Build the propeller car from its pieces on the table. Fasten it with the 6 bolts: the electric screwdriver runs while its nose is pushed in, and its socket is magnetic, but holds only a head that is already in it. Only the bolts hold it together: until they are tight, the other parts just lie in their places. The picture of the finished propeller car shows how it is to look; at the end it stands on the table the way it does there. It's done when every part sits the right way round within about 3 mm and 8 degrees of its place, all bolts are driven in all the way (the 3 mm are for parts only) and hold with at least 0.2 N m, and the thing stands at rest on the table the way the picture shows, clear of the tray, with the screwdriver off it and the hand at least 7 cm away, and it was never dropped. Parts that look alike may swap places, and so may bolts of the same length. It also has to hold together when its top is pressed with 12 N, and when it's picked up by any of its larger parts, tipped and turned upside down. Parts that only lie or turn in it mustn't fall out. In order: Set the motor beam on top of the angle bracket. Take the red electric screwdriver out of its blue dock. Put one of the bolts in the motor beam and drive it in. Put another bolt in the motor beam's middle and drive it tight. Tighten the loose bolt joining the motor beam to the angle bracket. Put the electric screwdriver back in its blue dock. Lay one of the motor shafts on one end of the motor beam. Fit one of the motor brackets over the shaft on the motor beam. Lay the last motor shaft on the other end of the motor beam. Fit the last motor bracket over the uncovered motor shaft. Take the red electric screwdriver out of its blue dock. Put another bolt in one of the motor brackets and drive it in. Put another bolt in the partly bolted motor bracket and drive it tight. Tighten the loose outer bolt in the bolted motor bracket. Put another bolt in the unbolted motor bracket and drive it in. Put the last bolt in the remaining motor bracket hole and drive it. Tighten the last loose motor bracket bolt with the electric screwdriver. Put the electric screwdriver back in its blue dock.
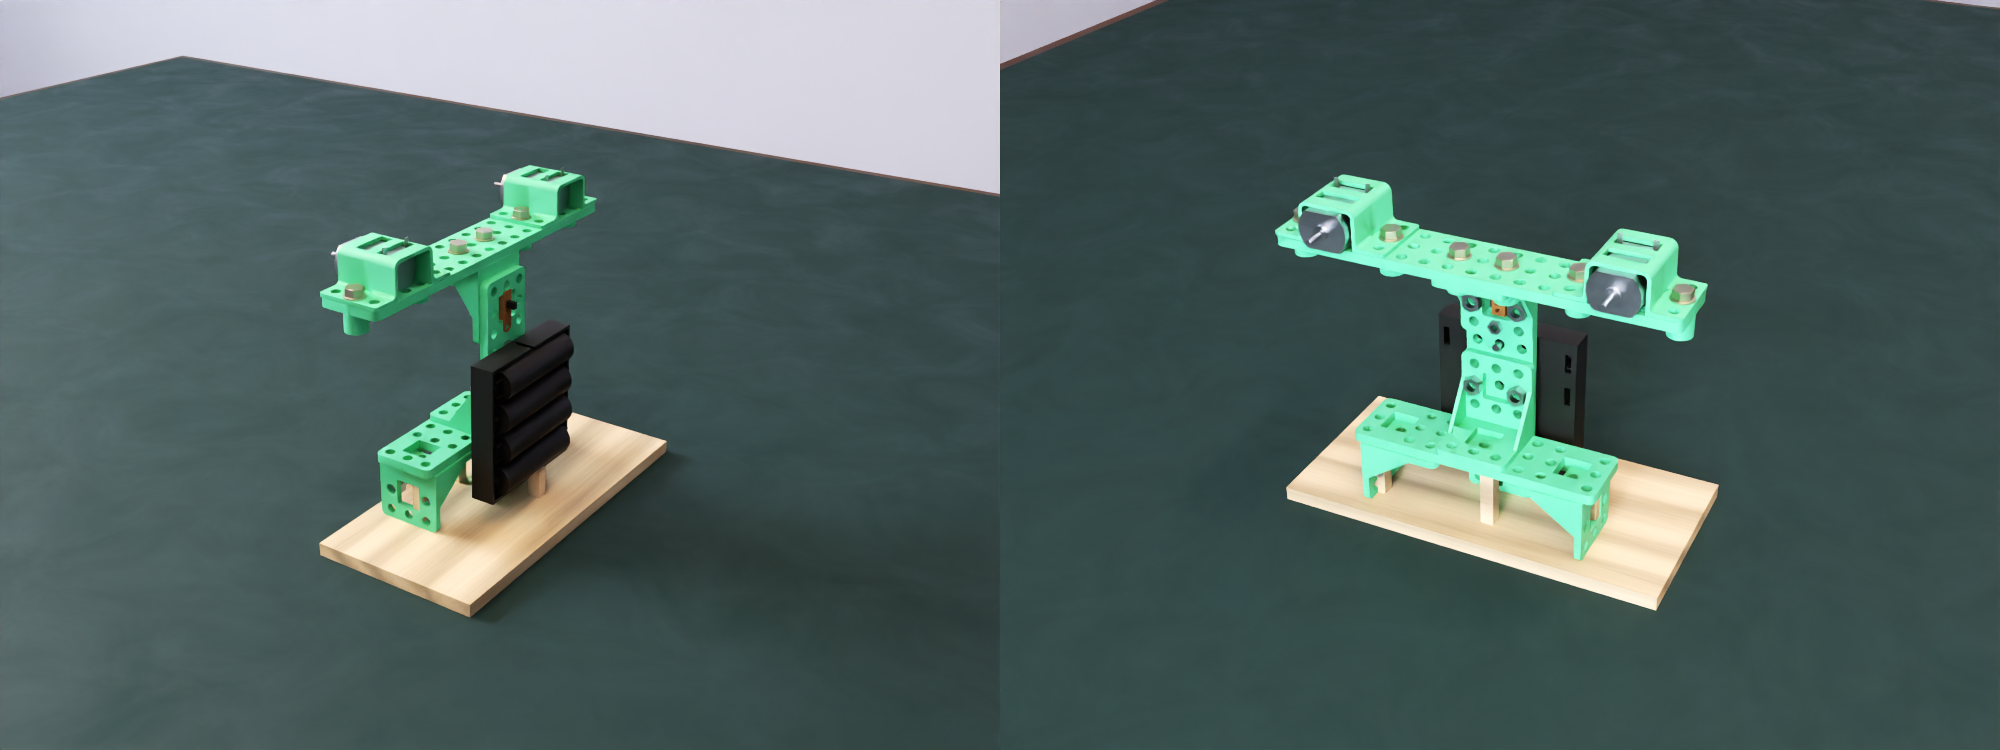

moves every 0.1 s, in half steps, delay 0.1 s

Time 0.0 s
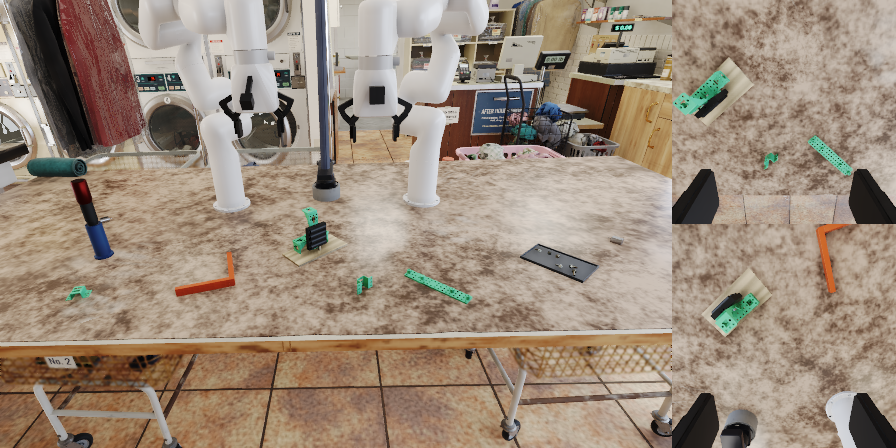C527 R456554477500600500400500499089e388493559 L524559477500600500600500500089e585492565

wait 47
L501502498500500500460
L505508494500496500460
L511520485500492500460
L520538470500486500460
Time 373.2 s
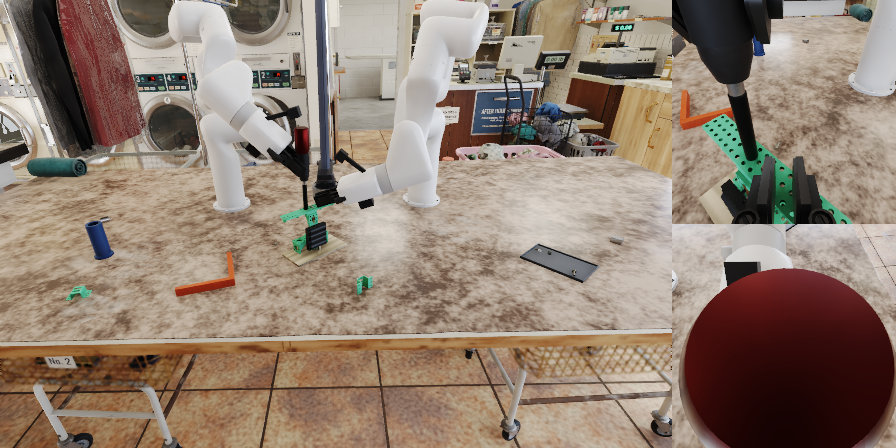C527 R478573475572569489486499401029e403493574 L489597481406533510511500599012e574493533

R502510501
hold
hold
R500510500
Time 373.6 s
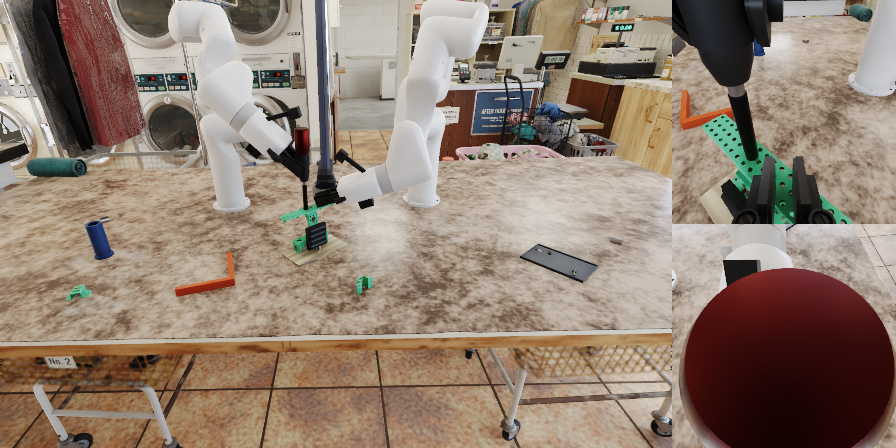C527 R478573475572569490487499401029e403493574 L489597481406533510511500599012e574493533

hold
hold
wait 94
R499508502
R499504502499500497500
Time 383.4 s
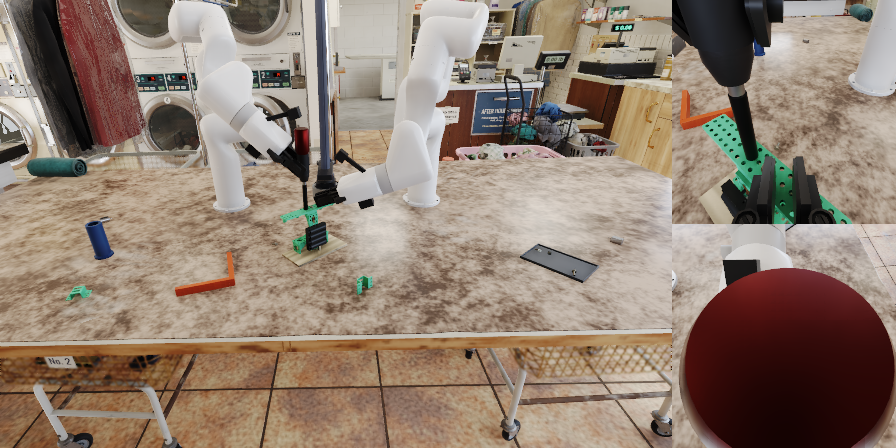C527 R478574475572569489486499401029e403493574 L489597481406533510511500599012e574493533

R497498501 L503508503
R499494502
R499494502
R499488502
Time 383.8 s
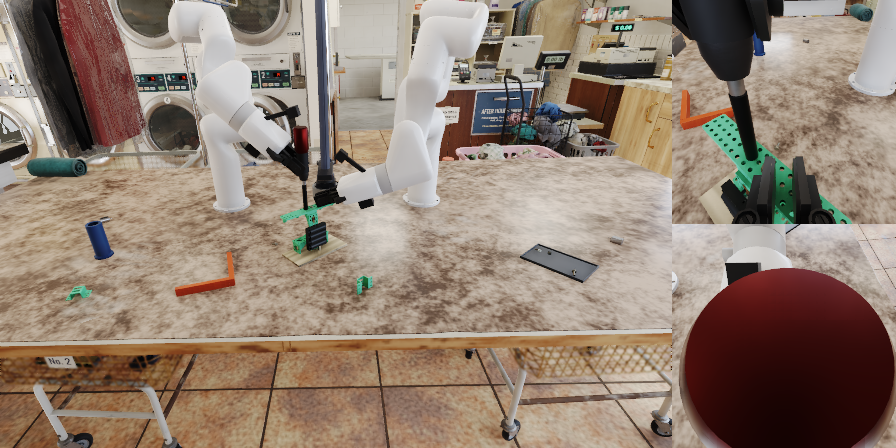C527 R478573475573568489486499401029e403494575 L489597481406533510511501599012e574493533

R500480500
R500476500 L502502501
R498478499 L500498500
R496476498 L500494500
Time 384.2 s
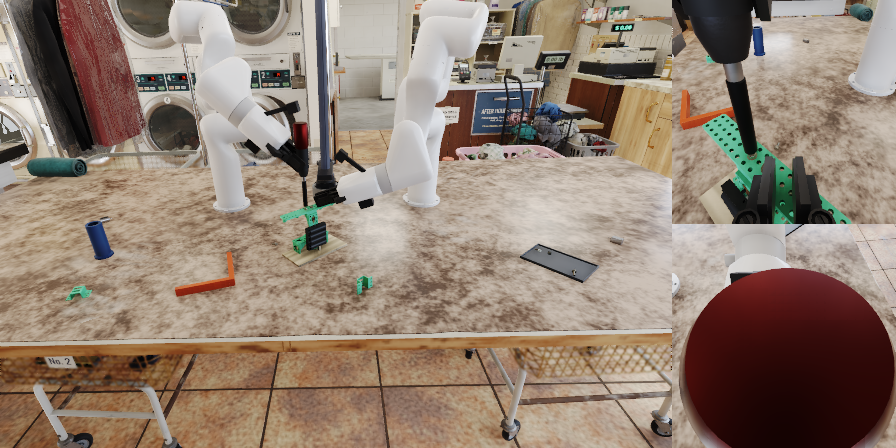C527 R478570475573568489486499401029e402494576 L489597481406533510511500599012e573493534

R484476497500502500500 L500488500
R452482500502508501500 L507484499
R419492500502512501500 L521482498503498497500
R399500500502514501500 L544482496510494493500
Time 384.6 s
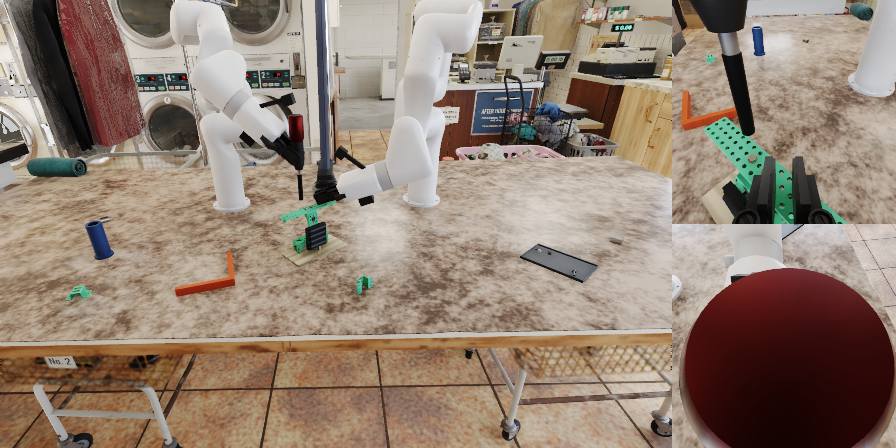C527 R471566475572568486482499402029e401497583 L490595481407534510511500599012e568492540

R391506498501514503500 L567486498517492488519
R389506498500514504500 L589496499525488485500
R386504498501516503500 L602504498531484481500
R387504501503516503500 L612510496533484480500
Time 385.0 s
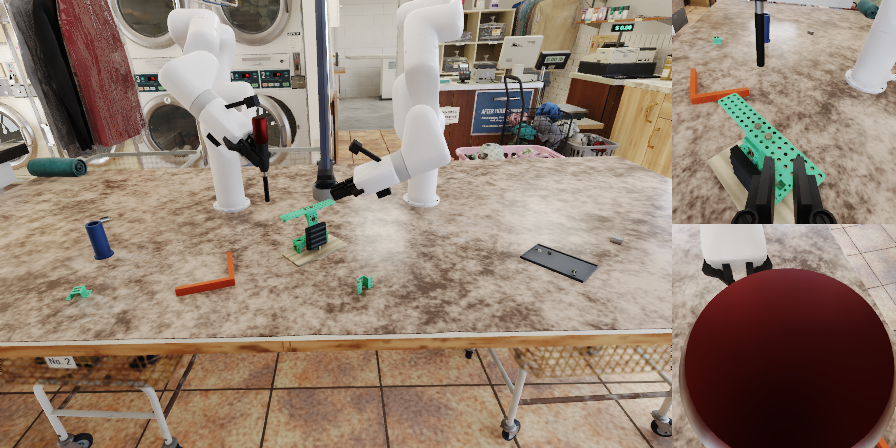C527 R448567475569569479472499404029e403501592 L506593480410542508502485599021e559492552

R390506500503516503500 L611508494532486479500e494502499
R387506497501516503500 L614510495532484477500
R388506495499516502500 L606510498532484477500
R385508496499516502500 L610510495532482479500
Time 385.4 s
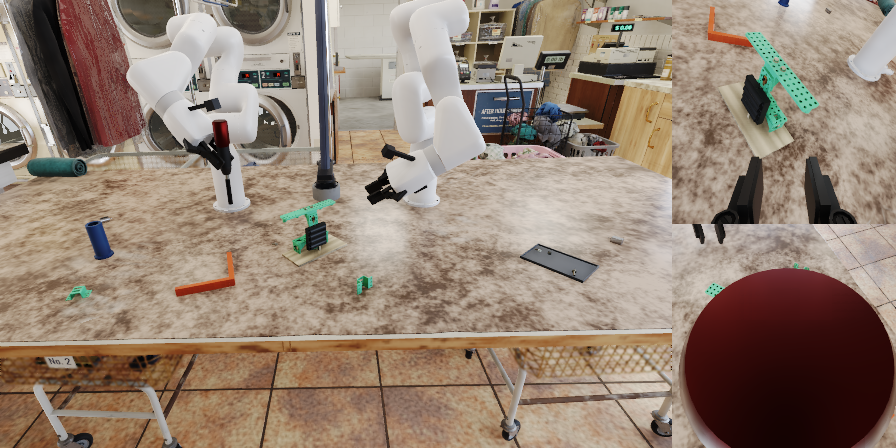C527 R425568474565571471460499408029e408503594 L529595480416554508486464592031e558492552

R389510498502516501500 L605510496530482478500
R384508498502518501500 L610512495530478478500
R386506498500516500500 L610512495528478478500
R388506499500516500500 L611512494528476478500
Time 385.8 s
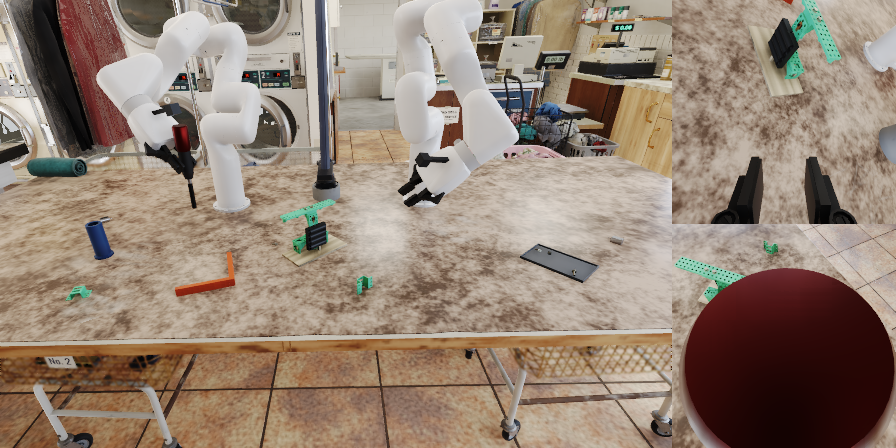C527 R404569474561571465451499413029e409500590 L549597479423563508469451581031e562491550

R390506500500516500500 L607510492526476477500
R391502498498516499500 L606510494526476477500
R388502499498516499500 L608508495526476477500
R387502501498516499500 L608508495525474479500
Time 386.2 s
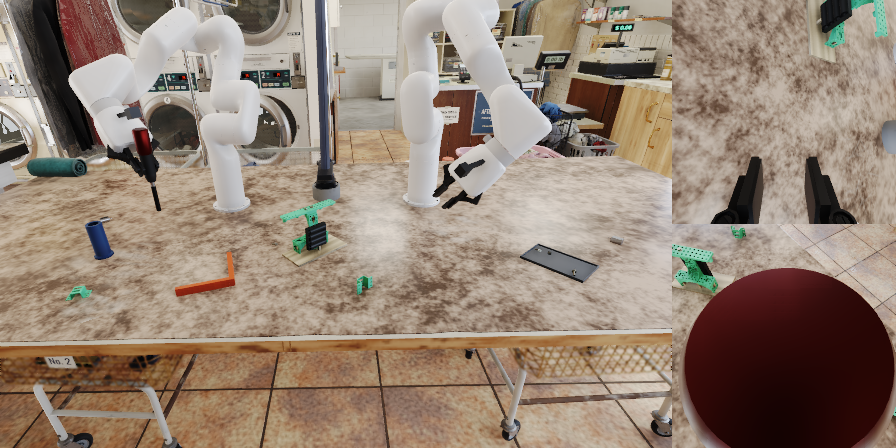C527 R378571474557570456440499420029e406495578 L575599478433574509444443560031e571491546

R388504504499516497500 L610506495523474478500
R389506502499516497500 L610508495522472477500
R389506502497516497500 L611510494520470476500
R393508499496516498500 L612512496519468478500
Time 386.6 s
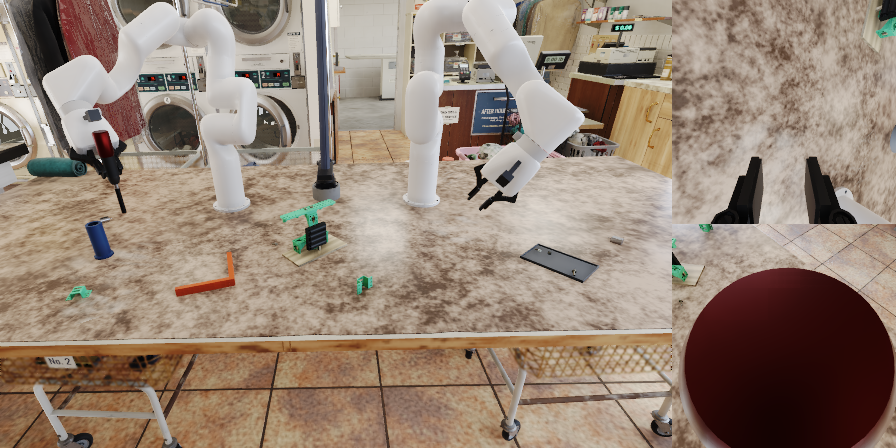C527 R354572474552569449431499428029e401492564 L598600477444582509426445537031e580492543

R406516499496514498500 L612510496519470478500
R443534500498510499500 L610508495517470477500e551510495
R475554502 L608508495517470477500
R496566500 L609508493515468476500
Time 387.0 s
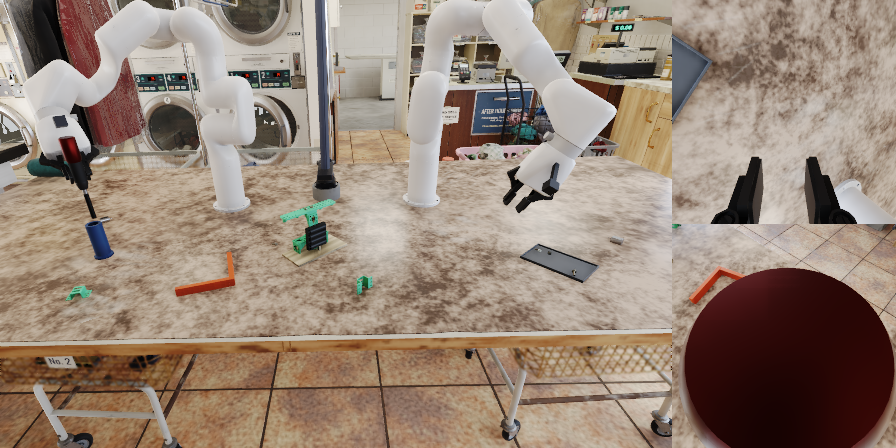C527 R338577475549567444425499434029e395491549 L621602477455589509412454511031e591494542

R503568499 L608508495514468478500
R502566501 L610508495513468477500
R501556498 L607510496512468479500
R498540499 L605512496510466478500
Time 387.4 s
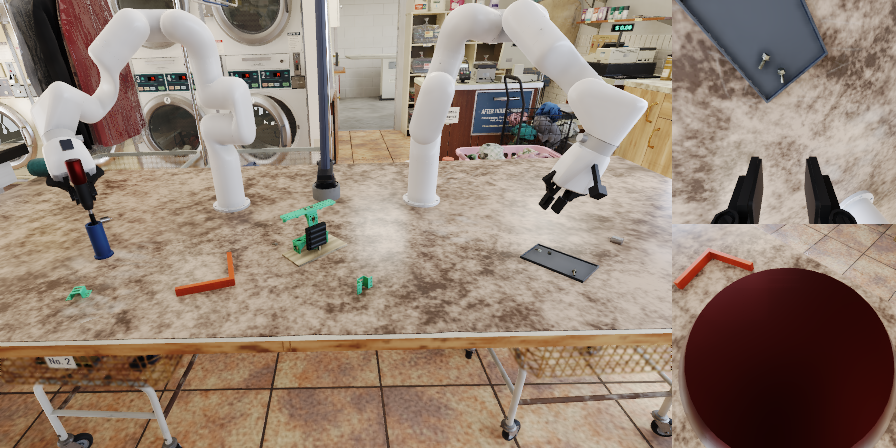C527 R338592474548567444425499434029e392493539 L644604476467594509406469485031e601498539

R500522500 L608512499508466477500
R497508501 L607508496508466477500
L607506496508466477500
L605506496508466477500e540530485
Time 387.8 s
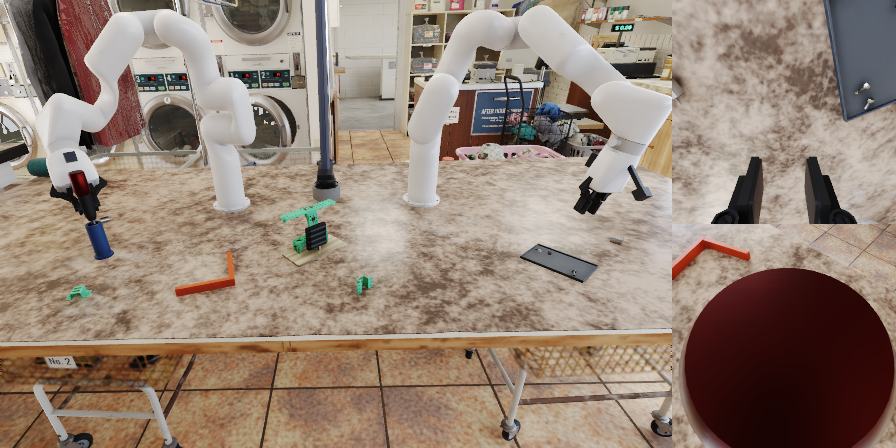C527 R338596474548567444425499434029e391494537 L665606476478597509409483463031e607502537

L598508497506468478500
L577516496505476485500
R500498500 L552520493503484488500
L524520496
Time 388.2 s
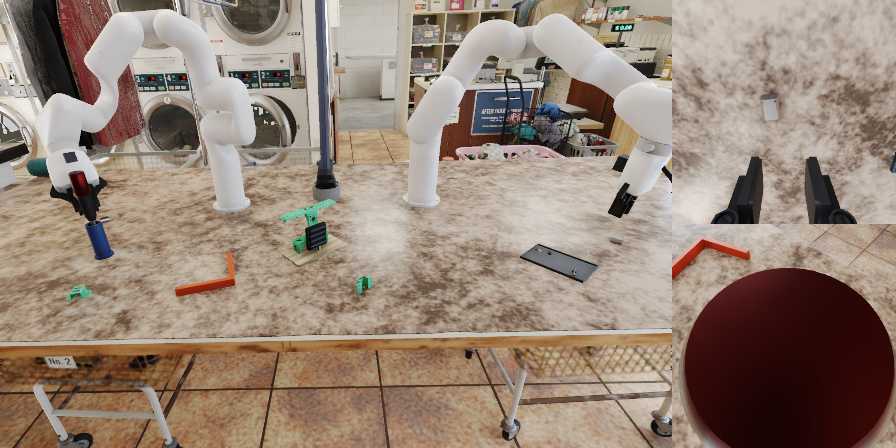C527 R338596474548567444425499434029e391494537 L686609475490599510419498441031e617510532

L508512497500498496500
L499506497
hold
hold
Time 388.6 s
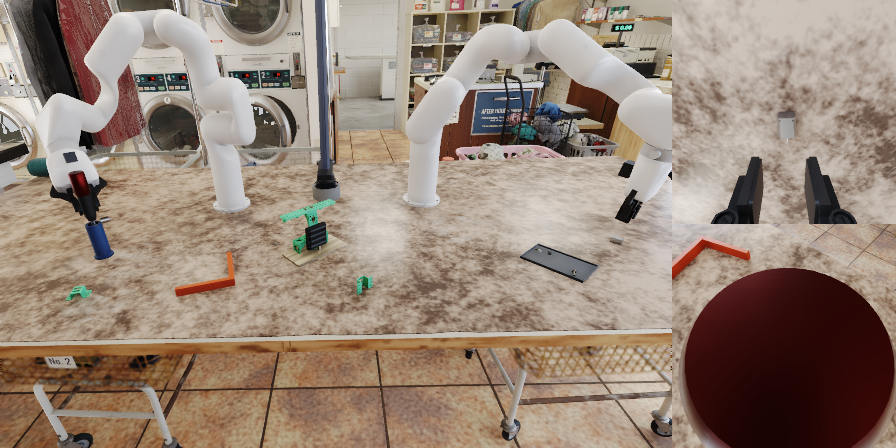C527 R338596474548567444425499434029e391494537 L688611475492599511421500439031e617510532

R500498500
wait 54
R500500500
R500502500
R497506501
R497510501
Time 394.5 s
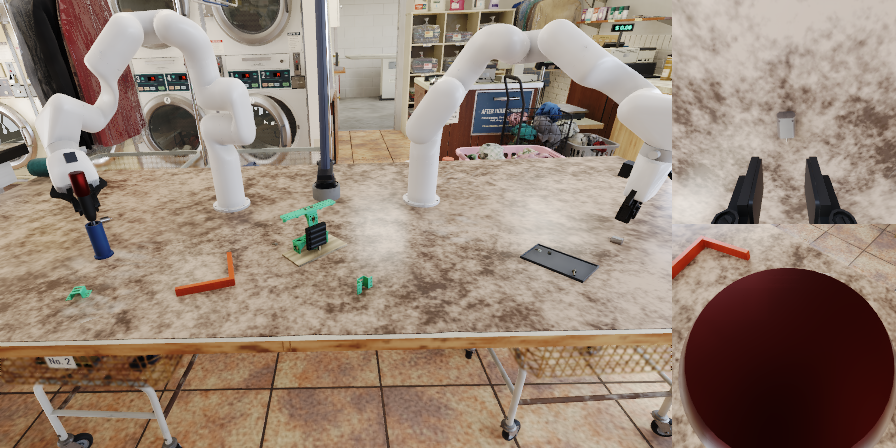C527 R338597474548567444425499434029e391494536 L688611475493599511421501439031e617510532

R497512501
R500516500
R497514501
R499514502
